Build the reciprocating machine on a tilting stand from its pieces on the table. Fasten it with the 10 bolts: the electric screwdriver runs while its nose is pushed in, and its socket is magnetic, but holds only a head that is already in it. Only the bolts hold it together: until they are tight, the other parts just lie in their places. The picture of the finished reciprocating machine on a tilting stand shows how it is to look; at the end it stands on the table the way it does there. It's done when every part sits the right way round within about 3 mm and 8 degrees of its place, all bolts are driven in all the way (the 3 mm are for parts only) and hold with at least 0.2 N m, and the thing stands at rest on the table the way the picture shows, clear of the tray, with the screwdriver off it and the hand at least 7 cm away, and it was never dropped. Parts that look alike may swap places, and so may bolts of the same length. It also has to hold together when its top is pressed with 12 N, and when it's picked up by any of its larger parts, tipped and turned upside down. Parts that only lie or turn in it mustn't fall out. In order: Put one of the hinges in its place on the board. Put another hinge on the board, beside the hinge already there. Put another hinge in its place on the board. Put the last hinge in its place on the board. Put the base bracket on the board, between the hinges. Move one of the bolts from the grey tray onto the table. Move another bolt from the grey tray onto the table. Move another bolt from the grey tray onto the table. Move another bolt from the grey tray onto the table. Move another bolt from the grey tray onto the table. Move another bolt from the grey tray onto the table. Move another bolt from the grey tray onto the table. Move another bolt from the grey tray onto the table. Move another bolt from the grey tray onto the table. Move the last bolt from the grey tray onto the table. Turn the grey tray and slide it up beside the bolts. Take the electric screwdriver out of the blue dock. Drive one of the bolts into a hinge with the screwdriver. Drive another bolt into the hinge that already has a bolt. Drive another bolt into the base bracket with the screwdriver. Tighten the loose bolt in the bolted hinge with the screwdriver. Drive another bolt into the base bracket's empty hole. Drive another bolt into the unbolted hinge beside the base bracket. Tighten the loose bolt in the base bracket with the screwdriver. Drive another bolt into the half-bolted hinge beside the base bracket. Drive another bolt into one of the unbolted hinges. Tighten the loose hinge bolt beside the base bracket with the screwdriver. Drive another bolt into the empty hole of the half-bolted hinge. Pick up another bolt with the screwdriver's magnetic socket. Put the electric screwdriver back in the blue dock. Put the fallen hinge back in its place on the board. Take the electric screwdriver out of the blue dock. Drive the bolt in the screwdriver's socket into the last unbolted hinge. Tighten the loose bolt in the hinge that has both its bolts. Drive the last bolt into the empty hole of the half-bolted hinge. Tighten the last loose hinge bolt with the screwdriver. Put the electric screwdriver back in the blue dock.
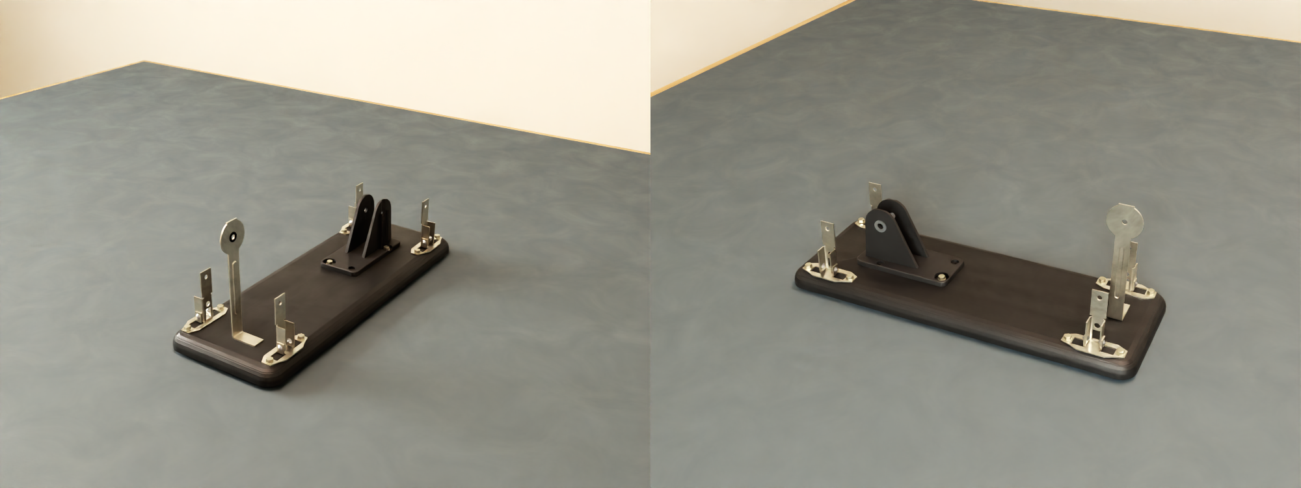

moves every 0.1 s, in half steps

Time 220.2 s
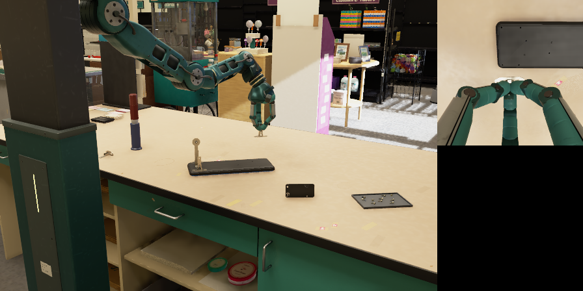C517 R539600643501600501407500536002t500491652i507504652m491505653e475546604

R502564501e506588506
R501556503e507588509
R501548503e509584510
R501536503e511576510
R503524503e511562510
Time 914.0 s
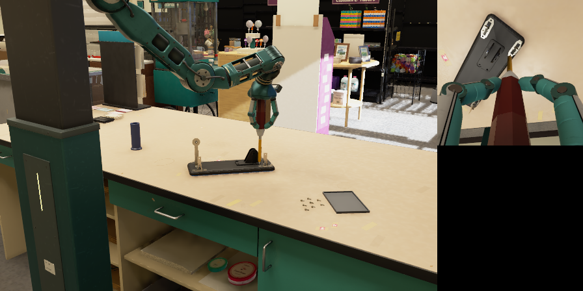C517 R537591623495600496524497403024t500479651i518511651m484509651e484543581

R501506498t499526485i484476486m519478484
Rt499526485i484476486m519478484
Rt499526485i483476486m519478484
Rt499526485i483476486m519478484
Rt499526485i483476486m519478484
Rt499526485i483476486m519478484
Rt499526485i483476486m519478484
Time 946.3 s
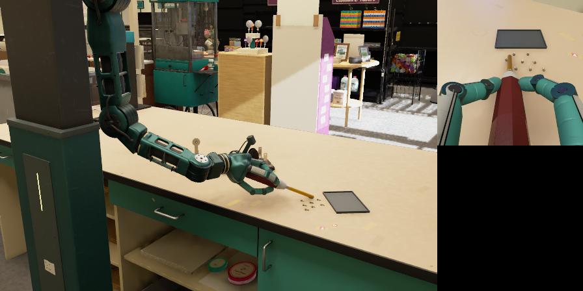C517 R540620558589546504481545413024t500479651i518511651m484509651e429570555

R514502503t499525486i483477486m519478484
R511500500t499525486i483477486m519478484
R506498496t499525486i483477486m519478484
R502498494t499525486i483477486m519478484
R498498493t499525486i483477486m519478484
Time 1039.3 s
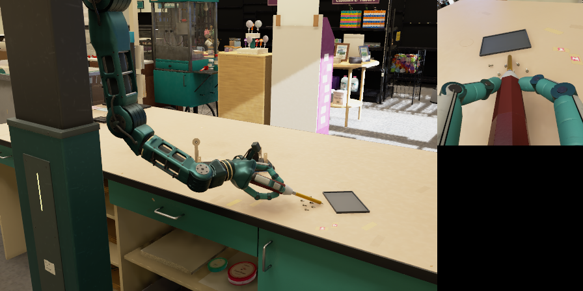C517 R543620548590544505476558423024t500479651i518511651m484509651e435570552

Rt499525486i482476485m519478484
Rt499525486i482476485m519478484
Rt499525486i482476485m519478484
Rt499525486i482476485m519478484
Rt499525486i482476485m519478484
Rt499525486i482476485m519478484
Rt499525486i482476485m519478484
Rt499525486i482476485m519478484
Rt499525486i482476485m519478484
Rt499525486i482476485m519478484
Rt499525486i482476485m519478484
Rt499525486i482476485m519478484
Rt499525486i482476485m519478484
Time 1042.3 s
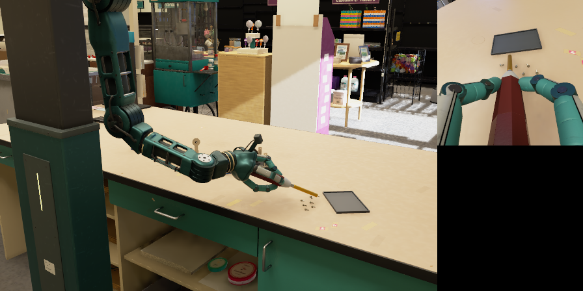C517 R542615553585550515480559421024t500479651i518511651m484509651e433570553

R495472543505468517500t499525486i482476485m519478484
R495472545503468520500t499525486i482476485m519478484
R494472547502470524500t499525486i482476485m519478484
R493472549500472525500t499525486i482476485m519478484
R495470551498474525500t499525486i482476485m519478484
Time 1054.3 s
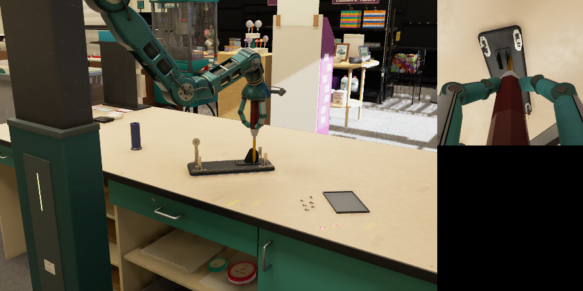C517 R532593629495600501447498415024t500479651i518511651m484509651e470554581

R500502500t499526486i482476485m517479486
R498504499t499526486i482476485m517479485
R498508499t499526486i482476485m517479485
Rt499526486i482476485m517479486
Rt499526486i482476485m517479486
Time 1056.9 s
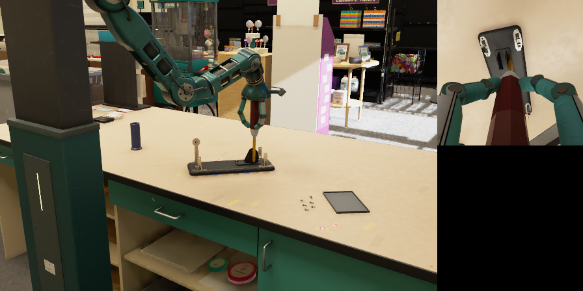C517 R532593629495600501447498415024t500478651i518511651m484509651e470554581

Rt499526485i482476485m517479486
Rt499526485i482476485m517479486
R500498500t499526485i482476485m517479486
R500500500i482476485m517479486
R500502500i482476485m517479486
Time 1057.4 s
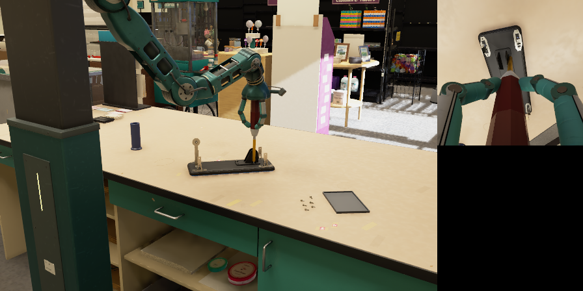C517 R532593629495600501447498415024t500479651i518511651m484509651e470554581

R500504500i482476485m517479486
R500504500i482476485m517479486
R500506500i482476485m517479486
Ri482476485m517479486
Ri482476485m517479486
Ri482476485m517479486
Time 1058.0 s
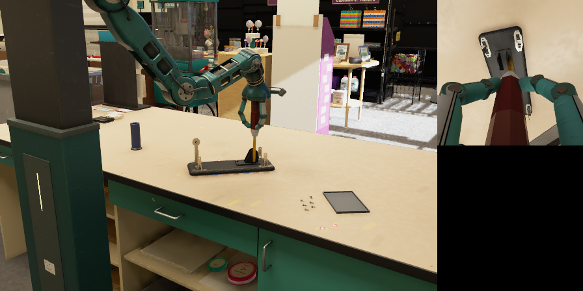C517 R532593629496600501447499415024t500479651i518511651m484509651e471553581

Ri482476485m517479486
Ri482476485m517479486
Ri482476485m517479486
Ri482476485m517479486
Ri482476485m517479486
Ri482476485m517479486
Ri482476485m517479486
Ri482476485m517479486
Ri482476485m517479486
Ri482476485m517479486
Ri482476485m517479486
Ri482476485m517479486
Rt499526486i482476485m517479487
Rt499526486i482476485m517479487
Rt499526485i482476485m517479486
R498502499t499526485i482476485m517479486
R498498499t499526485i482476485m517479486
R498496499t499526485i482476485m517479486
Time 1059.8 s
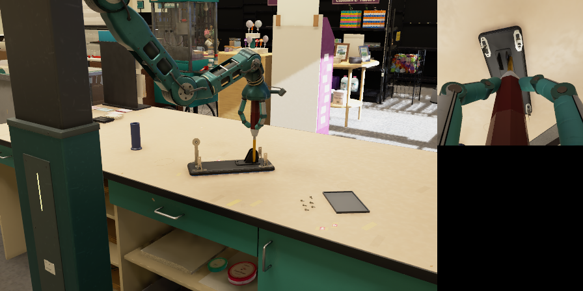C517 R532593629495600501447499415024t500479651i518511651m484509651e471554581

R500494500t499526485i482476485m517479486
Rt499526485i482476485m517479486
Rt499526486i482476485m517479487
R501496498t499526486i482476485m517479487
R500498500t499526485i482476485m517479486
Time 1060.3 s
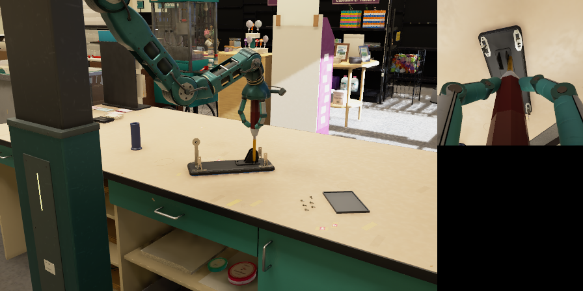C517 R532592629495600501447498415024t500479651i518511651m484509651e471553581

R500502500t499526485i482476485m517479486
R500504500t499526485i482476485m517479486
R500504500t499526485i482476485m517479486
R500506500t499526485i482476485m517479486
R500508500t499526485i482476485m517479486
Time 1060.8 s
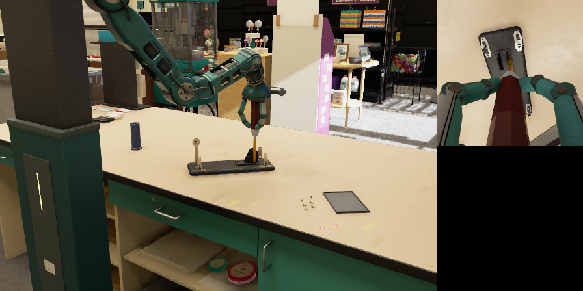C517 R532593629496600501447499415024t500479651i518511651m484509651e471553581

Ri482476485m517479486
Ri482476485m517479486
Ri482476485m517479486
Ri482476485m517479486
Ri482476485m517479486
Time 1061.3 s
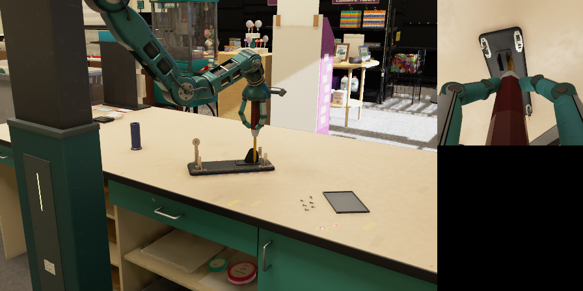C517 R532593629496600501447499415024t500479651i518511651m484509651e471553581

Ri482476485m517479486
Ri482476485m517479486
Ri482476485m517479486
Rt499526485i482476485m517479486
Rt499526485i482476485m517479486
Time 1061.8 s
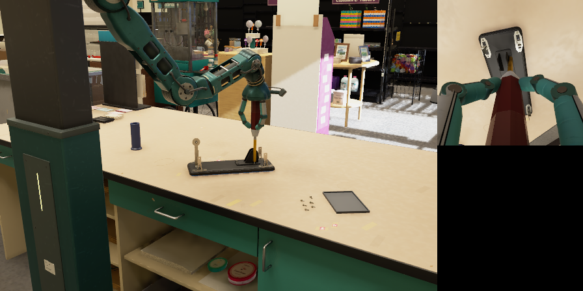C517 R532593629496600501447499415024t500479651i518511651m484509651e471553581

Rt499526485i482476485m517479486
Rt499526485i482476485m517479486
Rt499526485i482476485m517479486
Rt499526485i482476485m517479486
Rt499526485i482476485m517479486
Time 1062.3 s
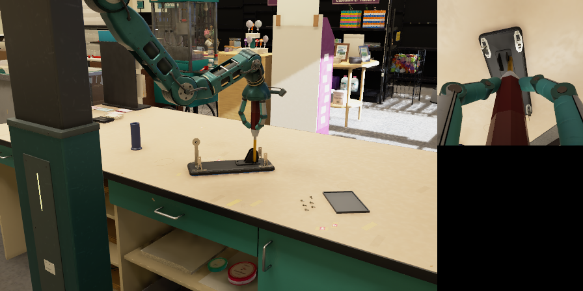C517 R532593629496600501447499415024t500479651i518511651m484509651e471553581

Rt499526485i482476485m517479486
R498504499t499526485i482476485m517479486
R498500499t499526485i482476485m517479486
R498496499t499526485i482476485m517479486
R498496499t499526485i482476485m517479486
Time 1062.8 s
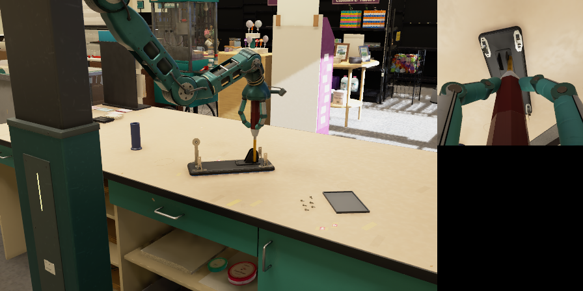C517 R532593629495600501447498415024t500479651i518511651m484509651e471553581

R500494500t499526485i482476485m517479486
Rt499526485i482476485m517479486
Rt499526485i482476485m517479486
R498498499t499526485i482476485m517479486
R499500502t499526485i482476485m517479486
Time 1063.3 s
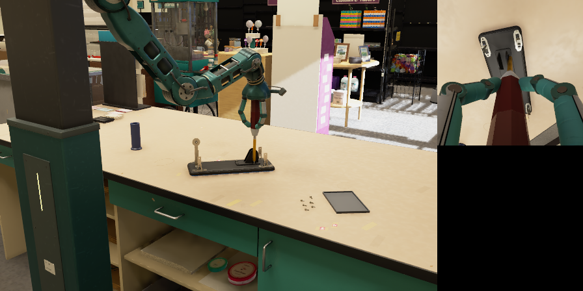C517 R532592629495600501447498415024t500479651i518511651m484509651e471553581

R500502500t499526485i482476485m517479486
R500502500t499526485i482476485m517479486
R498504499t499526485i482476485m517479486
R498504499t499526485i482476485m517479486
Rt499526485i482476485m517479486
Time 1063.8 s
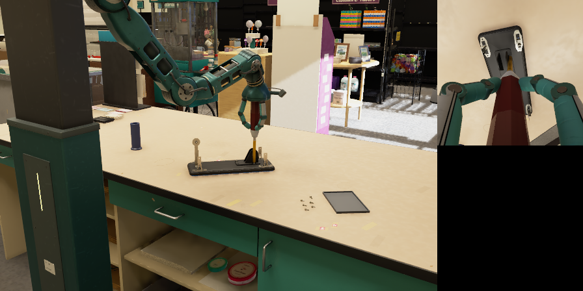C517 R532594629495600501447498415024t500479651i518511651m484509651e470554581

Rt499526485i482476485m517479486
Rt499526485i482476485m517479486
Rt499526485i482476485m517479486
Rt499526485i482476485m517479486
Rt499526485i482476485m517479486
Rt499526485i482476485m517479486
Rt499526485i482476485m517479486
Rt499526485i482476485m517479486
Rt499526485i482476485m517479486
Rt499526485i482476485m517479486
Rt499526485i482476485m517479486
R500496500t499526485i482476485m517479486
Rt499526485i482476485m517479486
R500498500t499526485i482476485m517479486
R498502499t499526485i482476485m517479486
R498504499t499526485i482476485m517479486
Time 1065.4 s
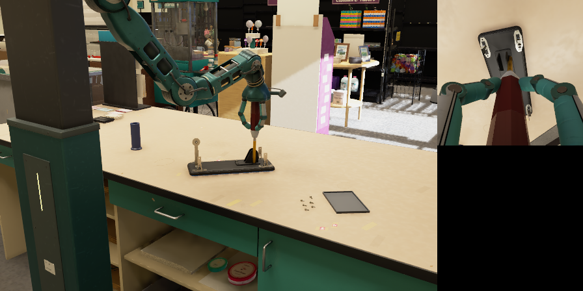C517 R532594629495600501447498415024t500479651i518511651m484509651e470554581

R498504499t499526485i482476485m517479486
Rt499526485i482476485m517479486
R500504500t499526485i482476485m517479486
Rt499526485i482476485m517479486
R500504500t499526485i482476485m517479486
Rt499526485i482476485m517479486
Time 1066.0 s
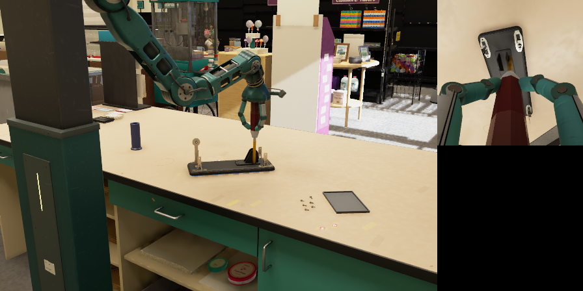C517 R532594629496600501447499415024t500479651i518511651m484509651e470554581

Rt499526485i482476485m517479486
Rt499526485i482476485m517479486
Rt499526485i482476485m517479486
Rt499526485i482476485m517479486
Rt499526485i482476485m517479486
Rt499526485i482476485m517479486
R500506500t499526485i482476485m517479486
R500508500t499526485i482476485m517479486
R500508500t499526485i482476485m517479486
R498510499t499526485i482476485m517479486
Rt499526485i482476485m517479486
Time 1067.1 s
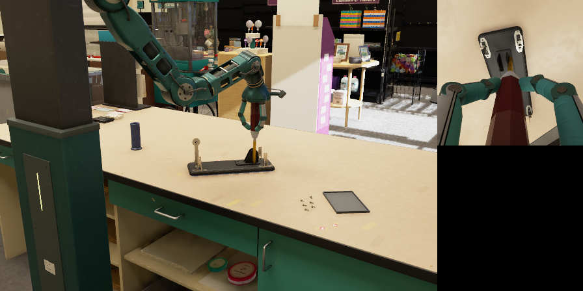C517 R532595629496600501447499415024t500479651i518511651m484509651e470554581

Rt499526485i482476485m517479486
Rt499526485i482476485m517479486
R500508500t499526485i482476485m517479486
Rt499526485i482476485m517479486
Rt499526485i482476485m517479486
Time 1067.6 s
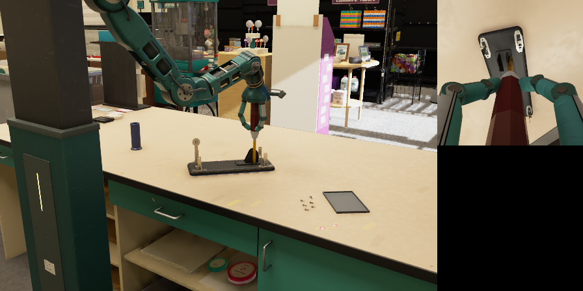C517 R532595629496600501447499415024t500479651i518511651m484509651e470554581

Rt499526485i482476485m517479486
Rt499526485i482476485m517479486
R497506497t499526485i482476485m517479486
Rt499526485i482476485m517479486
R501508498t499526485i482476485m517479486
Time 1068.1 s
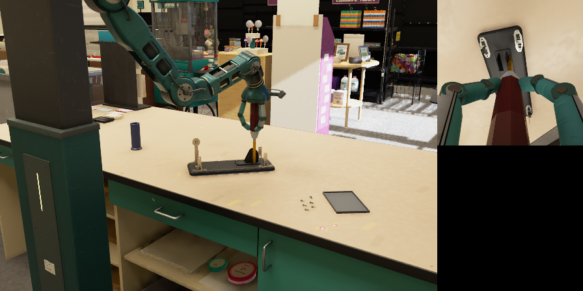C517 R532595629496600501447499415024t500479651i518511651m484509651e470554581

Rt499526485i482476485m517479486
Rt499526485i482476485m517479486
R500506500t499526485i482476485m517479486
R500504500t499526485i482476485m517479486
R498502499t499526485i482476485m517479486
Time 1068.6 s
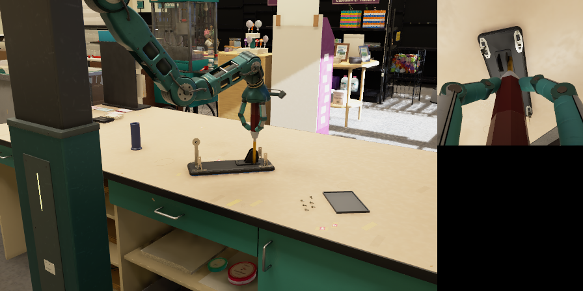C517 R532595629496600501447499415024t500479651i518511651m484509651e470554581

R500500500t499526485i482476485m517479486
R500500500t499526485i482476485m517479486
Rt499526485i482476485m517479486
Rt499526485i482476485m517479486
Rt499526485i482476485m517479486
Rt499526485i482476485m517479486
Rt499526485i482476485m517479486
Rt499526485i482476485m517479486
Rt499526485i482476485m517479486
Rt499526485i482476485m517479486
Rt499526485i482476485m517479486
Rt499526485i482476485m517479486
Rt499526485i482476485m517479486
Rt499526485i482476485m517479486
Rt499526485i482476485m517479486
Rt499526485i482476485m517479486
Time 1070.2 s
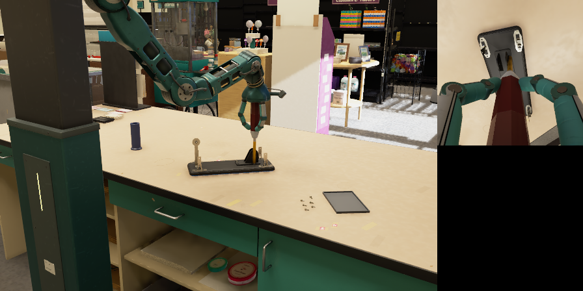C517 R532595629495600501447499415024t500479651i518511651m484509651e470554581

Rt499526485i482476485m517479486
Rt499526485i482476485m517479486
Rt499526485i482476485m517479486
Rt499526485i482476485m517479486
Rt499526485i482476485m517479486
Rt499526485i482476485m517479486
Rt499526485i482476485m517479486
Rt499526485i482476485m517479486
Rt499526485i482476485m517479486
Rt499526485i482476485m517479486
Rt499526485i482476485m517479486
Rt499526485i482476485m517479486
Rt499526485i482476485m517479486
Rt499526485i482476485m517479486
Rt499526485i482476485m517479486
Rt499526485i482476485m517479486
Rt499526485i482476485m517479486
Rt499526485i482476485m517479486
Rt499526485i482476485m517479486
Rt499526485i482476485m517479486
Rt499526485i482476485m517479486
Rt499526485i482476485m517479486
Rt499526485i482476485m517479486
Rt499526485i482476485m517479486
Rt499526485i482476485m517479486
Rt499526485i482476485m517479486
Rt499526485i482476485m517479486
Rt499526485i482476485m517479486
Rt499526485i482476485m517479486
Rt499526485i482476485m517479486
Rt499526485i482476485m517479486
Rt499526485i482476485m517479486
R500502500t499526485i482476485m517479486
R500506500t499526485i482476485m517479486
R500510500t499526485i482476485m517479486
Rt499526485i482476485m517479486
R498508499t499526485i482476485m517479486
R500510500t499526485i482476485m517479486
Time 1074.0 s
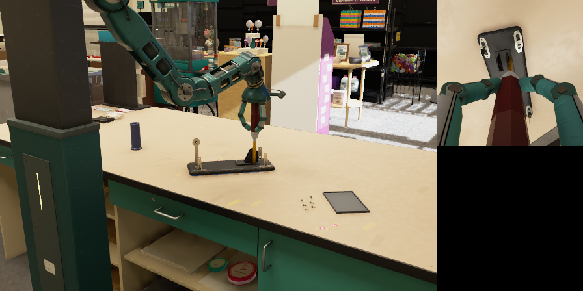C517 R532595629496600501447499415024t500479651i518511651m484509651e470554581

R500510500t499526485i482476485m517479486
Rt499526485i482476485m517479486
R498510499t499526485i482476485m517479486
Rt499526485i482476485m517479486
R500510500t499526485i482476485m517479486
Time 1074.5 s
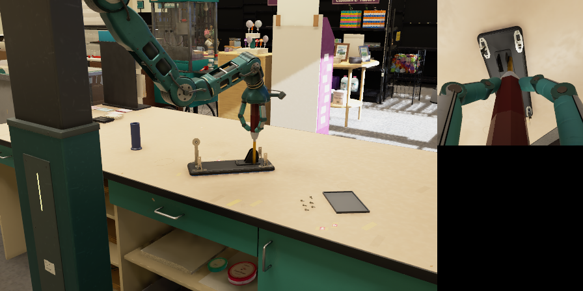C517 R532596629496600502447499415024t500479651i518511651m484509651e470554581

R500510500t499526485i482476485m517479486
Rt499526485i482476485m517479486
Rt499526485i482476485m517479487
Rt499526485i482476485m516479487
Rt499526485i482476485m517479486
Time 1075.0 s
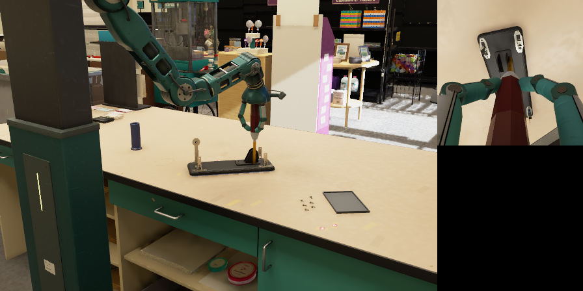C517 R532596629496600502447499415024t500479651i518511651m484509651e470554581

Rt499526485i482476485m517479486
Rt499526485i482476485m517479486
Rt499526485i482476485m516479487
Rt499526485i482476485m516479487
Rt499526485i482476485m517479487
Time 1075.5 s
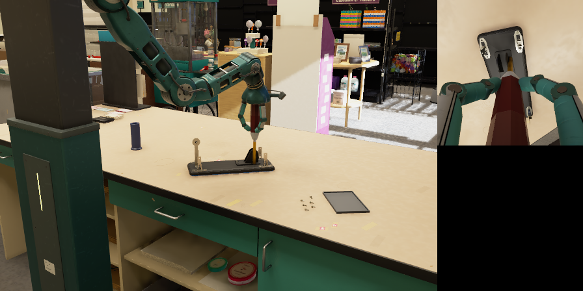C517 R532596629496600502447499415024t500479651i518511651m484509651e470554581

Rt499526485i482476485m517479486
Rt499526485i482476485m517479486
Rt499526485i482476485m517479486
Rt499526485i482476485m516479487
Rt499526485i482476485m516479487
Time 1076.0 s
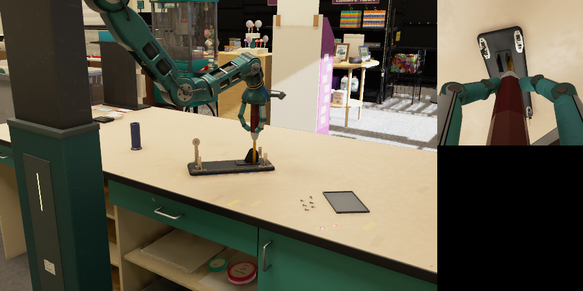C517 R532596629496600501447499415024t500479651i518511651m484509651e470554581

Rt499526485i482476485m517479486
Rt499526485i482476485m517479486
Rt499526485i482476485m517479486
Rt499526485i482476485m517479486
Rt499526485i482476485m517479486
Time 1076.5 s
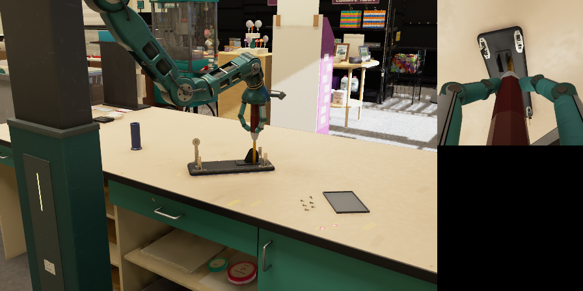C517 R532596629496600502447499415024t500479651i518511651m484509651e470554581

Rt499526485i482476485m517479486
Rt499526485i482476485m517479486
Rt499526485i482476485m517479486
Rt499526485i482476485m517479486
Rt499526485i482476485m517479486
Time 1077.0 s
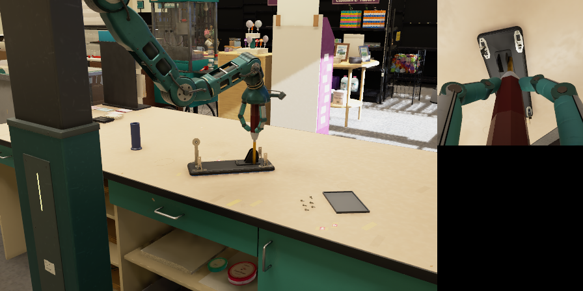C517 R532596629496600502447499415024t500479651i518511651m484509651e470554581

Rt499526485i482476485m517479486
Rt499526485i482476485m517479486
Rt499526485i482476485m517479486
Rt499526485i482476485m517479486
Rt499526485i482476485m517479486
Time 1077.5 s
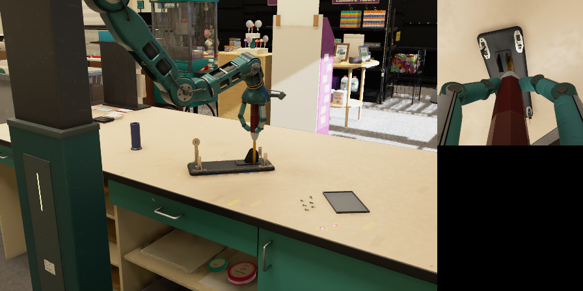C517 R532596629496600502447499415024t500479651i518511651m484509651e470554581

Rt499526485i482476485m517479486
Rt499526485i482476485m517479486
Rt499526485i482476485m517479486
Rt499526485i482476485m517479486
Rt499526485i482476485m517479486
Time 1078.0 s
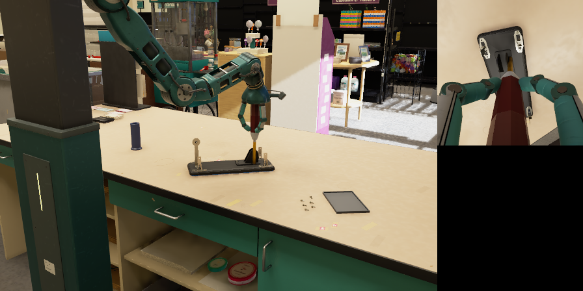C517 R532596629496600502447499415024t500479651i518511651m484509651e470554581

Rt499526485i482476485m517479486
Rt499526485i482476485m517479486
Rt499526485i482476485m517479486
Rt499526485i482476485m517479486
Rt499526485i482476485m517479486
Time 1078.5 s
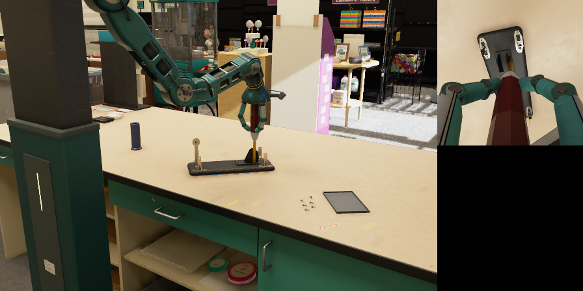C517 R532596629496600502447499415024t500479651i518511651m484509651e470554581

Rt499526485i482476485m517479486
Rt499526485i482476485m517479486
Rt499526485i482476485m517479486
Rt499526485i482476485m517479486
Rt499526485i482476485m517479486
